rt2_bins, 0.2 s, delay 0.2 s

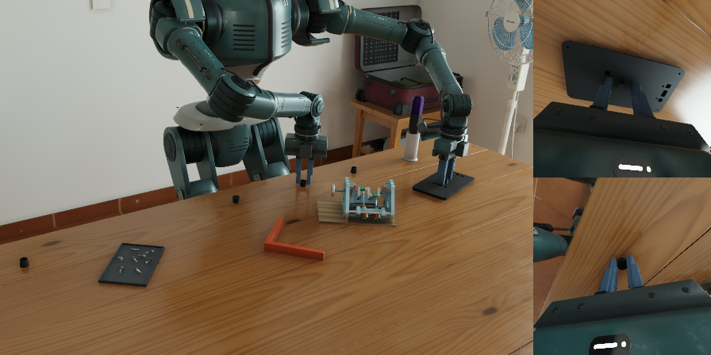R 263 54 21, 0 -1 -100, 65 76 0, 17. L 455 399 25, 0 0 -100, -24 97 0, 33. Base. Camera 1435 -905 688, -74 53 -40, 57 82 4

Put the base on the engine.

0 128 128 128 128 128 128 255 128 128 128 128 128 128 255 128 128 128
